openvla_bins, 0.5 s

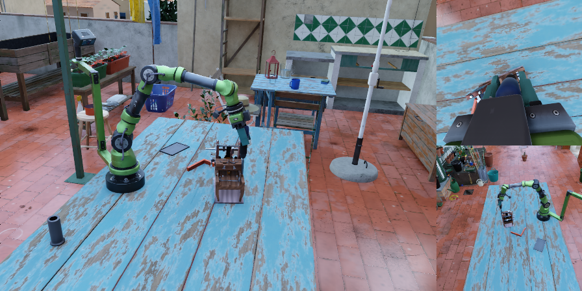R 112 -23 1421, 33 89 31, -19 39 -90, 39. Camera 811, 4 -92 -40

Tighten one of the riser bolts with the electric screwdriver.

127 129 128 128 128 128 1
